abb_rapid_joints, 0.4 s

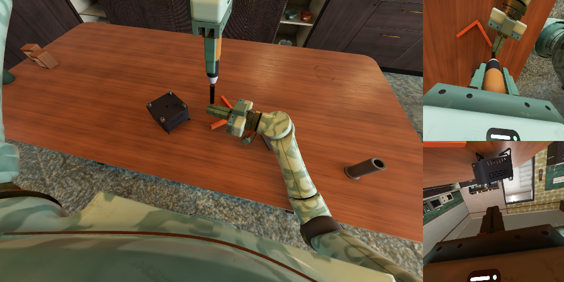R joints 32 6 -31 103 -118 62 110, 487 95 134, 17 98 -9, -99 17 0, 3. L joints 127 25 -92 95 152 -118 21, 492 90 290, 0 1 -100, -100 0 0, 34. Torso joints 226. Base. Head 14 60. Camera 181 16 482, 48 12 -87, 24 -97 0
T_ROB_R: MoveAbsJ [31.7,6.4,-31.2,103.0,-118.5,61.8,110.3], vmax, fine, tool0;
T_ROB_R: g_MoveTo 2.8;
T_ROB_L: MoveAbsJ [126.8,25.3,-92.5,95.5,151.9,-118.5,20.6], vmax, fine, tool0;
T_ROB_L: g_MoveTo 34.1;
Set_torso [226.0];
Set_base [0.0,0.0,0.0];
Set_head [14.0,60.3];

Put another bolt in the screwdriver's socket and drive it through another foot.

T_ROB_R: g_MoveTo 0.0;
T_ROB_L: MoveAbsJ [125.7,27.7,-92.6,98.4,150.4,-117.6,20.5], vmax, fine, tool0;
T_ROB_L: g_MoveTo 0.4;
